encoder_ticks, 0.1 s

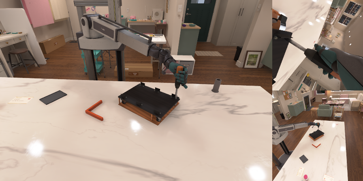R joints -52 79 273 -76 -27 -1, 706 653 196, 94 -22 -28, 20 98 -9, 0, tips 65 96 79, 21 44 86, 5 35 80, -11 32 75, -28 39 72. Torso joints 685. Base. Camera 1412 492 573, -85 -8 -52, -8 100 -1
1454,2943,273,1178,1746,2037,0,65,96,79,21,44,86,5,35,80,-11,32,75,-28,39,72,685,0,0,2048

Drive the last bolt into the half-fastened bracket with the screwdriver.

1453,2941,274,1164,1742,2047,0,64,95,80,21,42,80,5,34,74,-11,31,70,-28,39,69,685,0,0,2048
